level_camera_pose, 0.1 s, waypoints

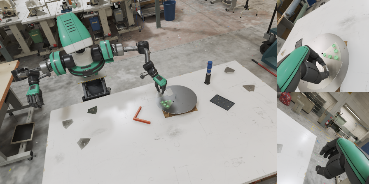R -745 796 883, 10 91 -40, 23 -42 -88, 31, tips 15 24 124, 21 70 125, 4 70 125, -12 71 122, -28 73 109. L 48 952 1066, 0 100 0, -78 1 63, 5, tips 15 -32 125, 16 -59 126, 7 -45 63, -10 -43 56, -22 -42 51. Base. Camera 1064, -8 66 75, 99 13 0
R314699471510591460523458412031t500500500i500500500m500500500r500500500l500500500 L512738516500600500422501563005t500500500i500500500m500500500r500500500l500500500 B500500500

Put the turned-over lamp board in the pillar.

R314699471510591460523459412030m500499500 L516744519501600500418500557000t502486496i502513496
